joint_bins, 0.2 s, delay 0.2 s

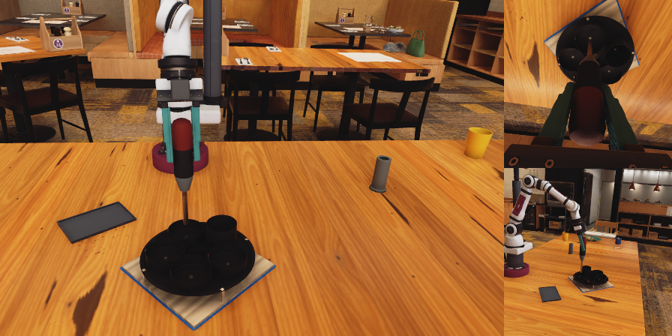R joints -3 16 105 -11 48 -16, 440 28 222, 32 4 -95, -11 99 0, 37. Camera 1101 59 519, -89 13 -44, 13 99 4

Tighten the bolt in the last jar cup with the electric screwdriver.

128 131 131 130 120 130 86
